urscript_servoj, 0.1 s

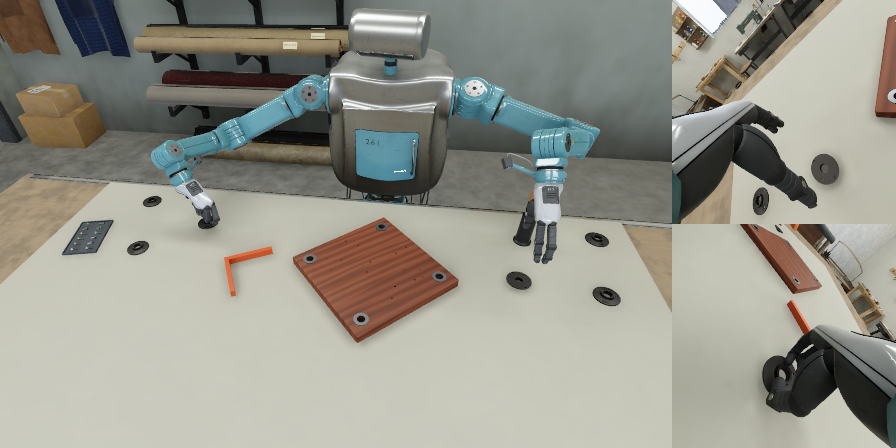R joints 29 61 9 81 90 -93 -65, 477 -498 791, -1 -2 -100, 53 85 -3, 12, tips 18 28 107, 18 66 107, 6 45 63. L joints 70 69 -39 112 61 -82 39, 565 374 902, 0 0 -100, -100 -8 0, 96, tips 15 12 123, 21 -106 124, 4 -106 125. Torso joints 162. Base. Camera 1351 72 1550, -76 -16 -63, -18 98 -3
servoj([0.5085, 1.0635, 0.1510, 1.4122, 1.5726, -1.6155, -1.1347]) # right
rq_move(223) # right
set_thumb([0.018, 0.028, 0.107]) # right
set_index([0.018, 0.066, 0.107]) # right
set_middle([0.006, 0.045, 0.063]) # right
servoj([1.2271, 1.1983, -0.6832, 1.9491, 1.0651, -1.4262, 0.6803]) # left
rq_move(0) # left
set_thumb([0.015, 0.012, 0.123]) # left
set_index([0.021, -0.106, 0.124]) # left
set_middle([0.004, -0.106, 0.125]) # left
set_torso([0.162])
set_base([0.000, 0.000, 0.0000])

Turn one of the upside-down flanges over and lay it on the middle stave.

servoj([0.5043, 1.0660, 0.1673, 1.5335, 1.5706, -1.6013, -0.9753]) # right
rq_move(255) # right
set_thumb([0.018, 0.034, 0.105]) # right
set_index([0.018, 0.061, 0.105]) # right
servoj([1.2258, 1.1992, -0.6827, 1.9492, 1.0658, -1.4243, 0.6820]) # left
